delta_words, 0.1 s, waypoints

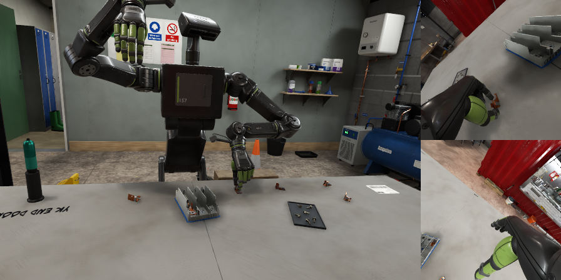R -193 -28 696, 0 100 0, 22 0 -98, 96, tips 15 -12 123, 21 106 124, 4 106 125, -13 107 122, -28 104 102. L 134 418 920, 1 100 0, -27 0 96, 12, tips 15 -28 125, 15 -66 126, 6 -44 74, -10 -40 66, -21 -39 60. Base. Camera 441, 2 25 97, 100 -6 0

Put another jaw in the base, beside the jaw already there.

R right 0 L away 1 tipaway 0 close 2t500497500i500504500m500500499r500500500l500500500 B500499500
